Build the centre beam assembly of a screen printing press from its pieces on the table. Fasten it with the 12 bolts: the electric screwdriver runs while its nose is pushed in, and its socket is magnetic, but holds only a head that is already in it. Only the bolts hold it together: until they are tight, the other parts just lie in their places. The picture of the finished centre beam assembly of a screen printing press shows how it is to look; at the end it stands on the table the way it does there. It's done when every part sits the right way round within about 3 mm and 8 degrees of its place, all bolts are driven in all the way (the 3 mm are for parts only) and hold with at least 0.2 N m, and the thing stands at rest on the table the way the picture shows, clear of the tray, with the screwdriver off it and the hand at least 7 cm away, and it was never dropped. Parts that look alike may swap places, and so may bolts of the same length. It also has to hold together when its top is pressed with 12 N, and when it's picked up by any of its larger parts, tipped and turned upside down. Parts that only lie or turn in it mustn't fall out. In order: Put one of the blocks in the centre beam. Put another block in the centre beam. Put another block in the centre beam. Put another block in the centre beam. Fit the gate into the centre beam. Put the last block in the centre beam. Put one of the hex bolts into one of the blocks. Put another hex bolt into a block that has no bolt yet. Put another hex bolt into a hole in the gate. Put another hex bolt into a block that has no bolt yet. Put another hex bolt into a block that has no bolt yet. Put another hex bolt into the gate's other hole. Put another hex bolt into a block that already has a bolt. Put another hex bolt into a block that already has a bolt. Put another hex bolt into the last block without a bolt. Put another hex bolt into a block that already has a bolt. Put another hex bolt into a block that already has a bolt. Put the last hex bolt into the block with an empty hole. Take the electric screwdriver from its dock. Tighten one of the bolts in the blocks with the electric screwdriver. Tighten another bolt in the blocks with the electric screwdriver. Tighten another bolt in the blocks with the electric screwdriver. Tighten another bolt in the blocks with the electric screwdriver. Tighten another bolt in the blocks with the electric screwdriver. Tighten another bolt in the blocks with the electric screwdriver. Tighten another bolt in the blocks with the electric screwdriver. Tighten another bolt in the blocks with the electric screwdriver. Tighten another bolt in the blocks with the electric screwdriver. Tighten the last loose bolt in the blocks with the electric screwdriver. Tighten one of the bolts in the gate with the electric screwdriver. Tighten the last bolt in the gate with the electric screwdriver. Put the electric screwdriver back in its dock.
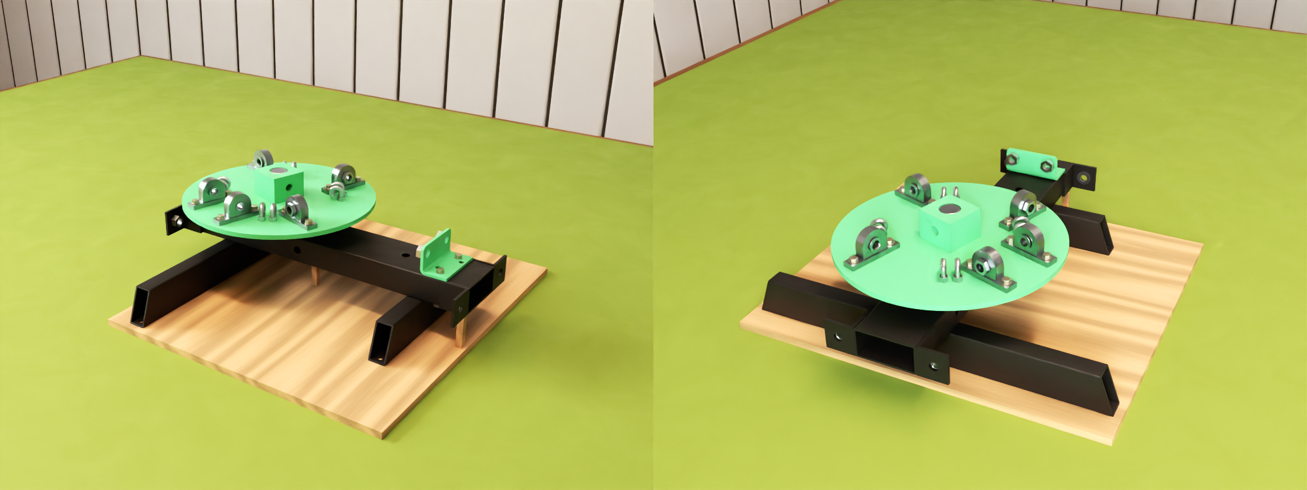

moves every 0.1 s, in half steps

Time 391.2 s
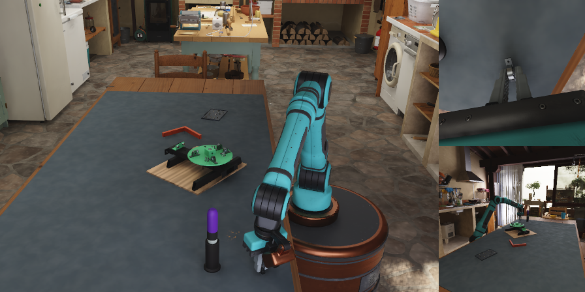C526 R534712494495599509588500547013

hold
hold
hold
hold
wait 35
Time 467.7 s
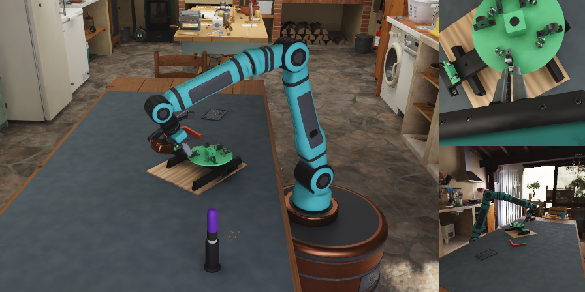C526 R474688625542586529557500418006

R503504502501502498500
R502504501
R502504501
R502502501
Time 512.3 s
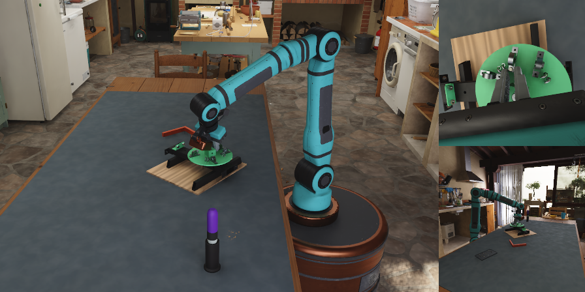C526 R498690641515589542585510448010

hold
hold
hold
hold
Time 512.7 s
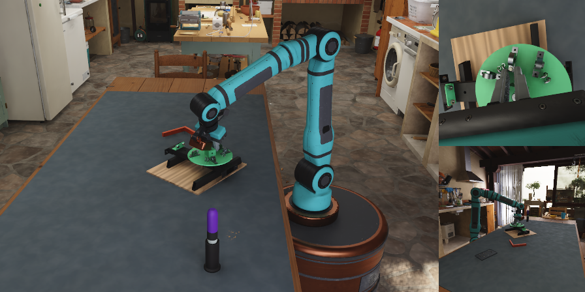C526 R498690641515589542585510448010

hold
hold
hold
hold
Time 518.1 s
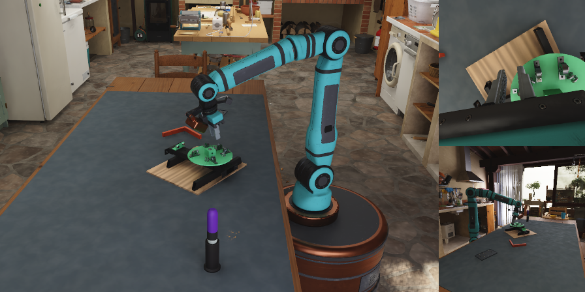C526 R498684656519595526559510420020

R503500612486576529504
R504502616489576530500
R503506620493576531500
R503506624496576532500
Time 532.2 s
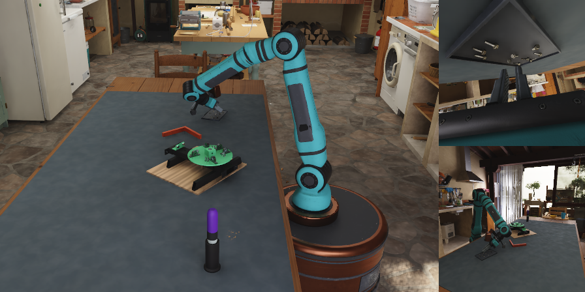C526 R500706793559561553433500574013

R506512500
R504514501
R504512501
R503510500
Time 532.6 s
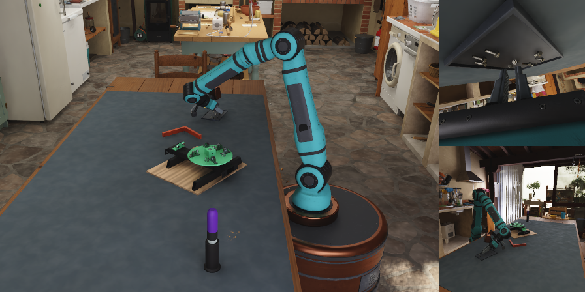C526 R501709793559561553433501574013

R503506500
hold
R503500500
hold
hold
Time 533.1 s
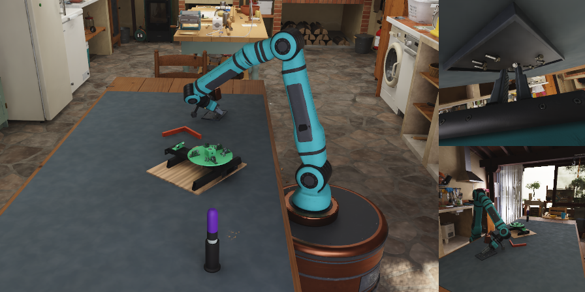C526 R501710793559561553433501574013

R501498499501500501487
hold
hold
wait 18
R501494496499500501500
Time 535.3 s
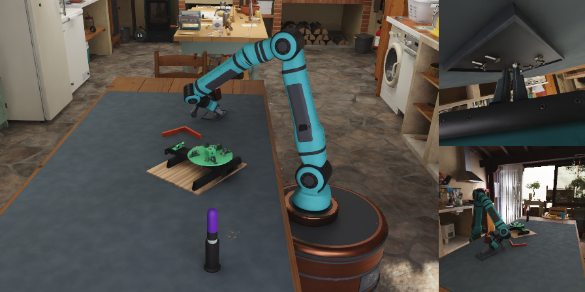C526 R501710793558561553433500574006

R498484487497496503500
R493472472495490506500
R485466446488478511500
R477466419481466518500
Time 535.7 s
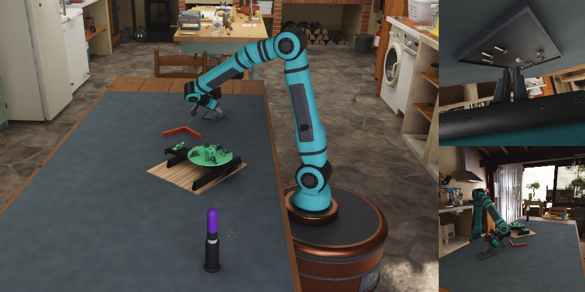C526 R500707790554564554429500571006

R470468394473454521500
R463470377468450524500
R458472370465448523500
R459474368464448522500
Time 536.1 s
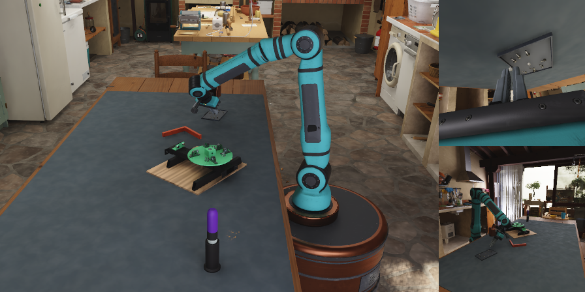C526 R494702771532578554413501550006

R458476367464448518500
R461478365463450516500
R461480365461452511500
R462482365463452508500
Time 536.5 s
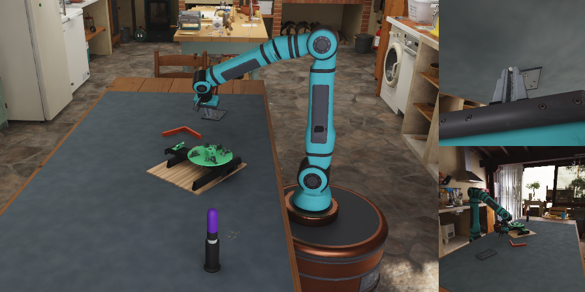C526 R488699750510589543403500523006

R461480367462452505500
R460482367462452503500
R460482365462452502500
R461484363462452499500
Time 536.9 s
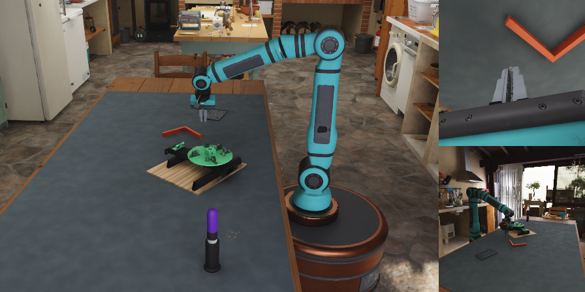C526 R481696729499597526400500497006

R460484363460452497500
R459484363461452492500
R456484363461452489500
R454484364462450487500
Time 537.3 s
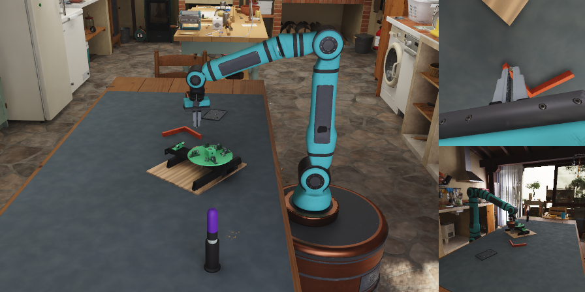C526 R474694707499600505405500470006

R456486365463450484500
R458488366462450481500
R460490366464448478500
R461490370464446478500
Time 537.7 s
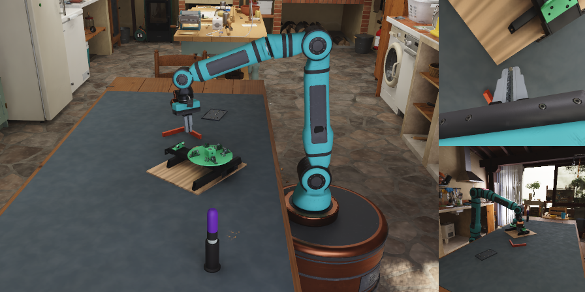C526 R467692685509599487417501444006

R465490380466448475500
R469492394470452474500
R475502420478464480500
R486510444486478486500
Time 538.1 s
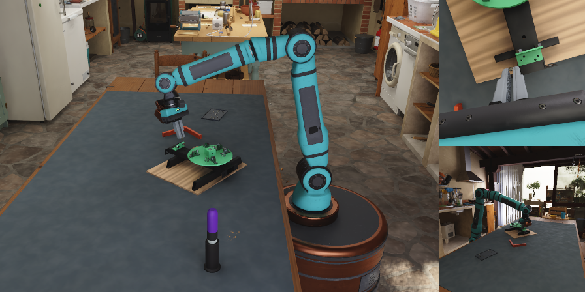C526 R461691667527593477435500424006

R494512471
R499510486
R501506494
hold
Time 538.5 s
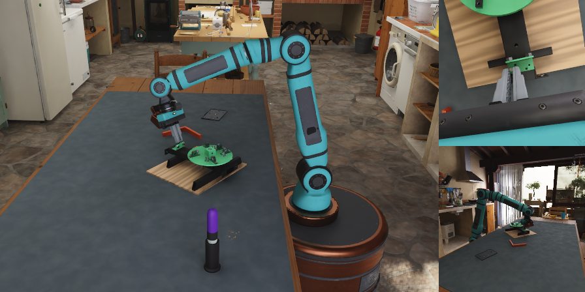C526 R460693663531592475439500421006

R502502499
hold
hold
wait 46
R501500502
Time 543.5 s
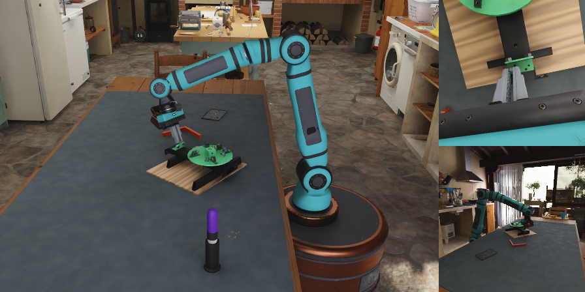C526 R460694663531592475439500421006

R501502502501500502500
R501506502
R503506500
R503506500
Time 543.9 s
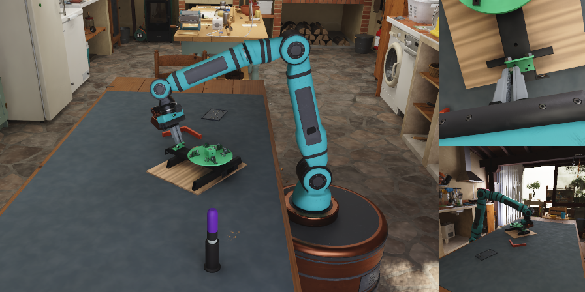C526 R460695663531592476439500421006

R501504502
R501502502
hold
R503500500
R500500500
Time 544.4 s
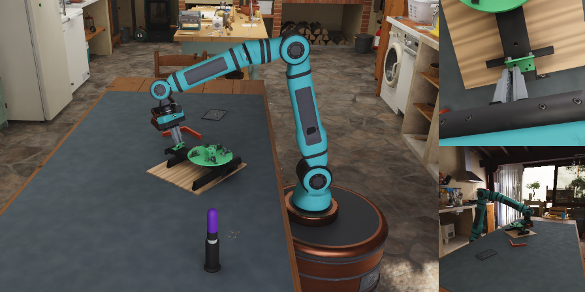C526 R460696663531592476439500421006

R500502500
hold
hold
hold
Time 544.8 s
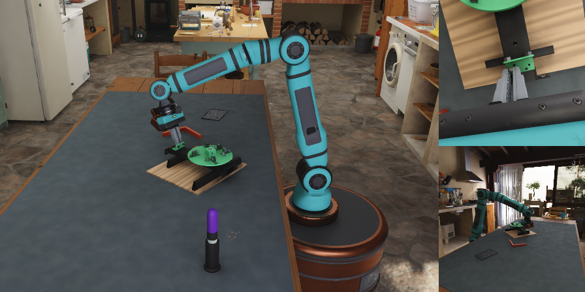C526 R460696663531592476439500421006

hold
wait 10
R503498500500500500515
R503498500500500500504
hold
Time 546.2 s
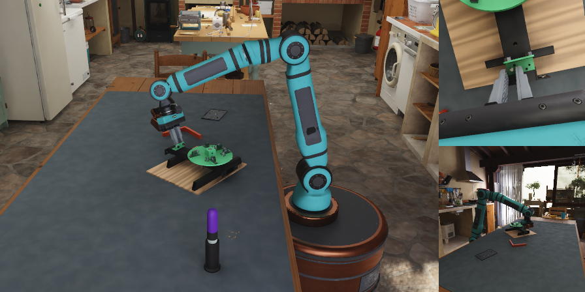C526 R460696663531592476439500421010

hold
hold
hold
hold
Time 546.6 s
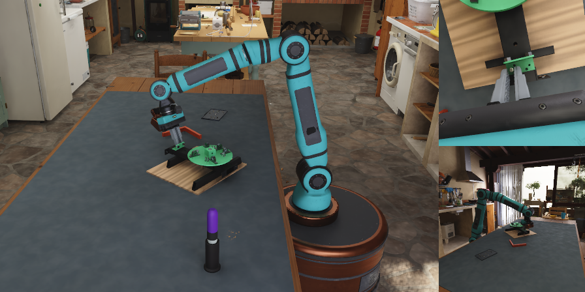C526 R460696663531592476439500421010

hold
hold
hold
hold
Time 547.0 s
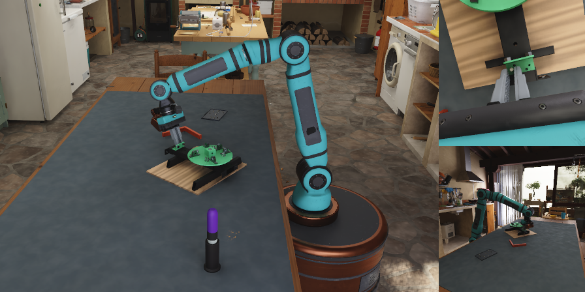C526 R460696663531592476439500421010

hold
hold
hold
hold
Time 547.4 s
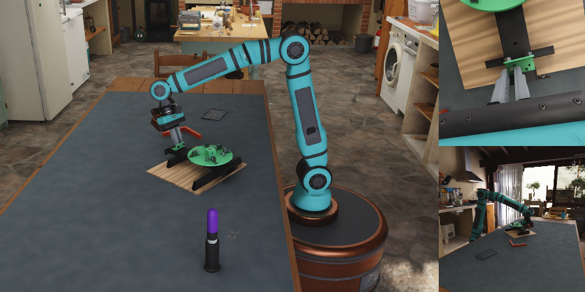C526 R460696663531592476439500421010

hold
hold
hold
hold
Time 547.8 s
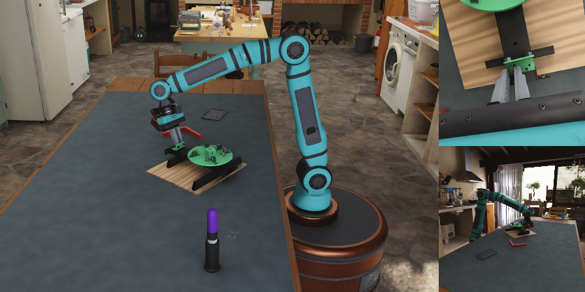C526 R460696663531592476439500421010

hold
hold
hold
hold
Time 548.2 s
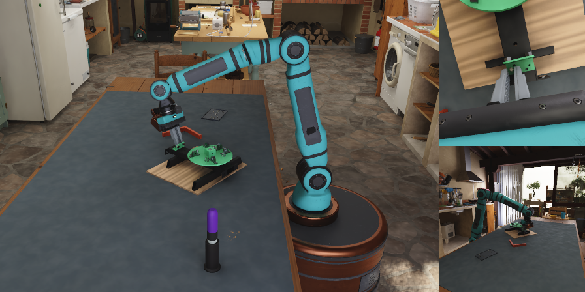C526 R460696663531592476439500421010

hold
hold
hold
hold
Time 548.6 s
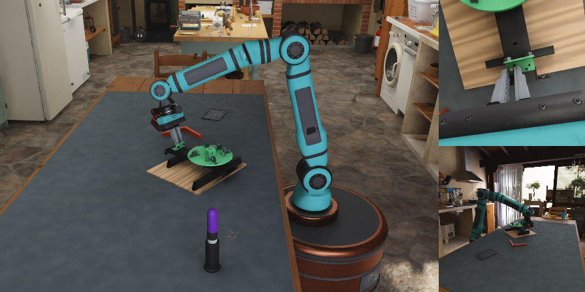C526 R460696663531592476439500421010

hold
hold
hold
hold
